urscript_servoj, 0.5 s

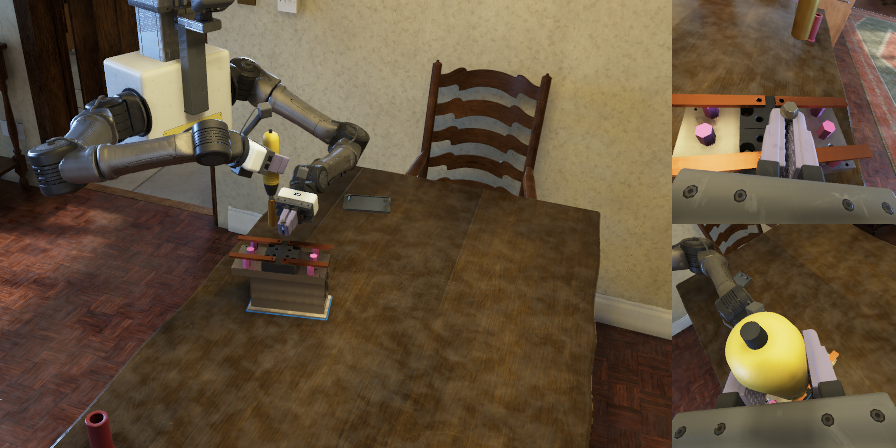R joints 101 52 -86 92 -40 55 -48, 574 -173 405, 15 87 -47, 98 -17 0, 35. L joints 65 22 -76 100 -122 26 11, 546 -112 201, 34 -89 -30, -93 -36 1, 5. Torso joints 502. Base. Camera 1515 -1132 1046, -54 67 -51, 77 64 4
servoj([1.7634, 0.9081, -1.4945, 1.6127, -0.7052, 0.9626, -0.8340]) # right
rq_move(159) # right
servoj([1.1422, 0.3807, -1.3208, 1.7462, -2.1248, 0.4488, 0.1947]) # left
rq_move(242) # left
set_torso([0.502])
set_base([0.000, 0.000, 0.0000])

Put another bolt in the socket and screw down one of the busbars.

rq_move(200) # right
servoj([1.1605, 0.2426, -1.3303, 1.5854, -2.1077, 0.3625, 0.1415]) # left
rq_move(255) # left
